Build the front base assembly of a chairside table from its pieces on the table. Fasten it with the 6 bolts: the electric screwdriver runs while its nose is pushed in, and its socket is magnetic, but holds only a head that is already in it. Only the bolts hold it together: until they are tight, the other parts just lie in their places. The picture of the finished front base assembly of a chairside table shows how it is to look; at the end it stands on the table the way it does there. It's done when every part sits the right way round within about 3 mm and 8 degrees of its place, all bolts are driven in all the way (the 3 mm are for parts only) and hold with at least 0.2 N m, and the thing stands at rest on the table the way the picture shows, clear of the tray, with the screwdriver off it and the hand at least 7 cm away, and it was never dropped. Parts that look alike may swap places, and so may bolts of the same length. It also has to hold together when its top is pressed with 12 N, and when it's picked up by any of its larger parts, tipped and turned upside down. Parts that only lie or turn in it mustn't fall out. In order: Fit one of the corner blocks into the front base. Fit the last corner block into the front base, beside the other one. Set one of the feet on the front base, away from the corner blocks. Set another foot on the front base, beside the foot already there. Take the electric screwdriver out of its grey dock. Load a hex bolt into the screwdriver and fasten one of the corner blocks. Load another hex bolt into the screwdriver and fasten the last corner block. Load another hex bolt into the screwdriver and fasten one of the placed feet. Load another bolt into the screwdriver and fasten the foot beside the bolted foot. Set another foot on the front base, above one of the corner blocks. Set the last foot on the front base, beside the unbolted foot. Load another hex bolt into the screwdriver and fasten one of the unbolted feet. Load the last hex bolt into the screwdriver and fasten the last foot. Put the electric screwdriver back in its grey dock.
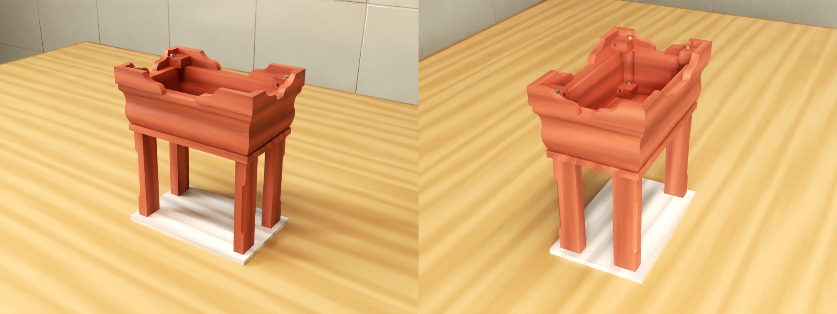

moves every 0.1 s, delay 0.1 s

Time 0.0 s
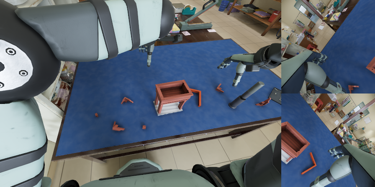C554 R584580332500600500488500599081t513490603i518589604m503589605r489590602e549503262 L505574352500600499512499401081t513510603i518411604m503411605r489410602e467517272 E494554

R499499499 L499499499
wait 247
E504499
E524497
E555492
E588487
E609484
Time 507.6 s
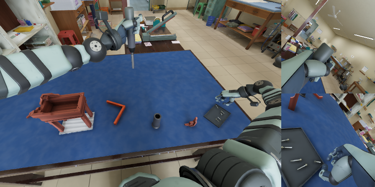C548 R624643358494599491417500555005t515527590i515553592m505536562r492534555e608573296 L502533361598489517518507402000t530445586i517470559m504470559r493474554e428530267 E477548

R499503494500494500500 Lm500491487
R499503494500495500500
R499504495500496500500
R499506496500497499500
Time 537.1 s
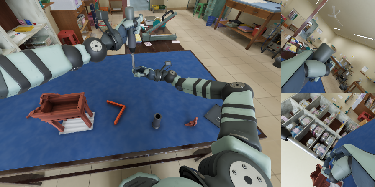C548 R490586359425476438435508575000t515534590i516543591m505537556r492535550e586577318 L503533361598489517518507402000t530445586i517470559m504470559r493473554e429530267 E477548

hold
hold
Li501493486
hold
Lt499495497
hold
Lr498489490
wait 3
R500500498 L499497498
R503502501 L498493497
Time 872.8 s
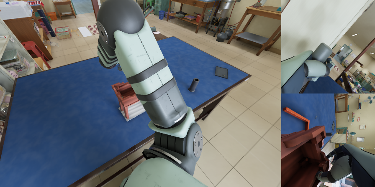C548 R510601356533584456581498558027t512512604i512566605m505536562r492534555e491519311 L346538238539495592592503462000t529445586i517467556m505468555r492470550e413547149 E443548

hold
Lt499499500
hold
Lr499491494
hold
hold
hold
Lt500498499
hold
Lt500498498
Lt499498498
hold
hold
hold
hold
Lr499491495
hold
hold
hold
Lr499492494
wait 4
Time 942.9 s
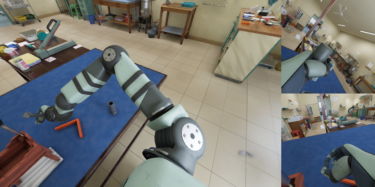C548 R381617311428557460456507590000t514534590i517543592m506537556r492535550e480550330 L388565303551496586586501449000t529445586i517467556m504468556r492470551e404540190 E443548

hold
L502499499m501493492
hold
hold
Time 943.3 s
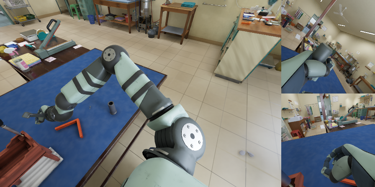C548 R381617311428557460456507590000t514534590i517543592m506537556r492535550e480550330 L388565304551496586586501449000t529445586i517467556m504468556r492470551e404540190 E443548

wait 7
Lt499499498r499492494
hold
hold
hold
hold
Lt500499500
hold
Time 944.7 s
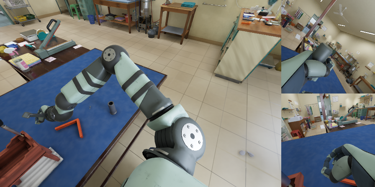C548 R381617311428557460456507590000t514534590i517543592m506537556r492535550e480550330 L388565303551496586586501449000t529445584i517467556m505468556r492470550e404540190 E443548

hold
hold
hold
Lt500498500m499493492
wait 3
Lm500493492
hold
hold
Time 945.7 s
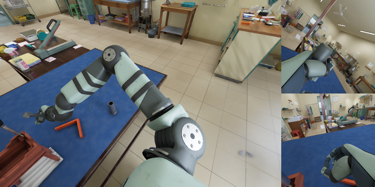C548 R381617311428557460456507590000t514534590i517543592m506537556r492535550e480550330 L388565303551496586586501449000t529445586i517467556m504468556r492470550e404540190 E443548

Lm501493492
hold
hold
Lt499498498
L502500499
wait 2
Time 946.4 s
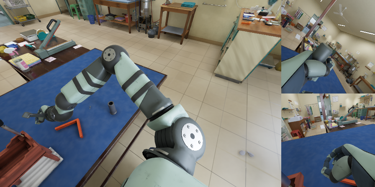C548 R381617311428557460456507590000t514534590i517543592m506537556r492535550e480550330 L388565303551496586586501449000t529445585i517467556m505468556r492470550e404540190 E443548

L501499500t499499499
L501500500
Lm500493492
hold
L502500499
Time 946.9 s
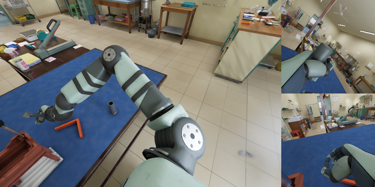C548 R381617311428557460456507590000t514534590i517543592m506537556r492535550e480550330 L388566303551496586586501449000t529445585i517467556m505468556r492470550e404540190 E443548

hold
L501500499
hold
L501500499
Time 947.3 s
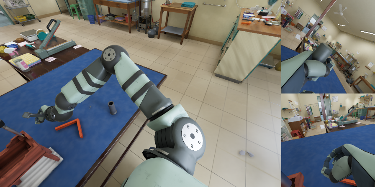C548 R381617311428557460456507590000t514534590i517543592m506537556r492535550e480550330 L388566303551496586586501449000t529445585i517467556m505468556r492470550e404541190 E443548

L502501500
L502501500
L502501499
L501501499
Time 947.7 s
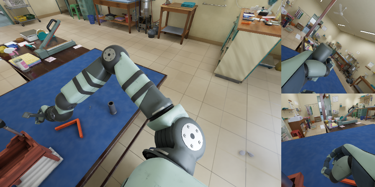C548 R381617311428557460456507590000t514534590i517543592m506537556r492535550e480550330 L388567303551496586586501449000t529445585i517467556m505468556r492470550e404541190 E443548

L501501499m499493492
L502501500
L502501500
hold
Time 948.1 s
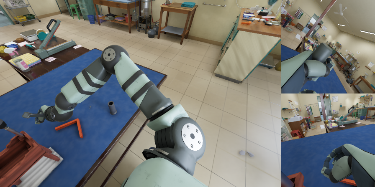C548 R381617311428557460456507590000t514534590i517543592m506537556r492535550e480550330 L388568303551496586586501449000t529445585i517467556m504468556r492470550e403542190 E443548

L501500499m500493492
hold
hold
Lt500499500m501493492
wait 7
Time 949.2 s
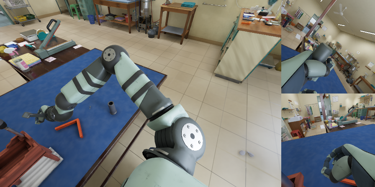C548 R381617311428557460456507590000t514534590i517543592m506537556r492535550e480550330 L388569303551496586586501449000t529445585i517467556m505468556r492470550e403542190 E443548

hold
Lt499498499
hold
Lt499498498
Lm500493492
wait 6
Lt499499500
hold
Lm499493492
hold
hold
hold
Lt500499499
hold
Lm501493492
hold
hold
hold
L502500499
L502502499
L501505500
L501507500
hold
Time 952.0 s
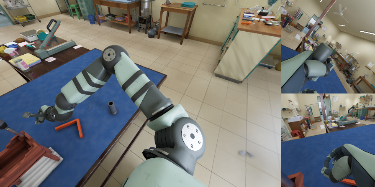C548 R381617311428557461456507590000t514534590i517543592m506537556r492535550e480550330 L388569304551497586586502449000t529445585i517467556m505468556r492470550e403542191 E443548

hold
L500505500
L500506500
hold
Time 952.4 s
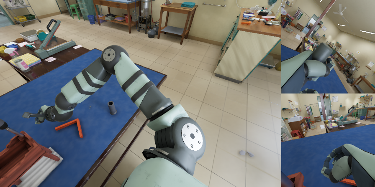C548 R381617311428557460456507590000t514534590i517543592m506537556r492535550e479550330 L388570304551497586586502449000t529445585i517467556m505468556r492470550e402542191 E443548

hold
hold
L501506499m499493492
hold
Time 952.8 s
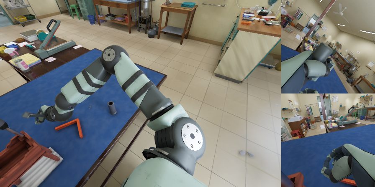C548 R381617311428557460456507590000t514534590i517543592m506537556r492535550e479550330 L388570304551497586586502449000t529445585i517467556m505468556r492470550e402543191 E443548

hold
hold
L500506500t499498499
hold
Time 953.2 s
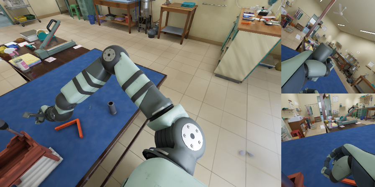C548 R381617311428557460456507590000t514534590i517543592m506537556r492535550e479550330 L388570304551497586586502449000t529445585i517467556m504468556r492470550e402543191 E443548

Li500494492
hold
Lm500493492
hold
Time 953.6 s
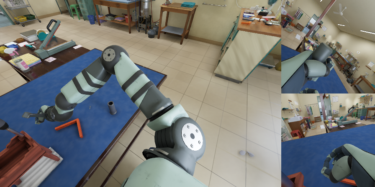C548 R381617311428557460456507590000t514534590i517543592m506537556r492535550e479550330 L388570304551497586586502449000t529445585i517467556m504468556r492470550e402543191 E443548

hold
L500506499
L500507499
L500509499i501494492
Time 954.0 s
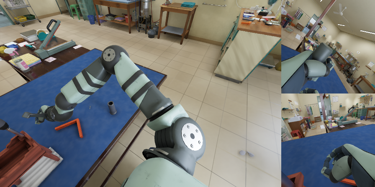C548 R381617311428557460456507590000t514534590i517543592m506537556r492535550e479550330 L388570304551497586586502449000t529445585i517467556m504468556r492470550e402543191 E443548

L500509499m501493492
L500510500
L500510500
L500511500t500499499
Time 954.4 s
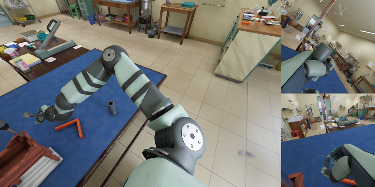C548 R380617311428557461456507590000t514534590i517543592m506537556r492535550e479550331 L388571304551497586586502449000t529445585i517467556m505468556r492470551e402543192 E443548

hold
Lm499493492
L499511499
hold
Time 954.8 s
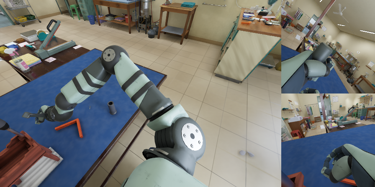C548 R380617311428557460456507590000t514534590i517543592m506537556r492535550e479550331 L388571304551498586586502449000t529445585i517467556m505468556r492470551e402543192 E443548

Lt499499499
hold
L499512500
hold
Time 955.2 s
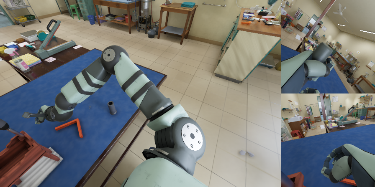C548 R380617311428557460456507590000t514534590i517543592m506537556r492535550e479550330 L388571304551498586586502449000t529445585i517467556m505468556r492470551e402543192 E443548

L500511499
hold
hold
L499511499r498491494
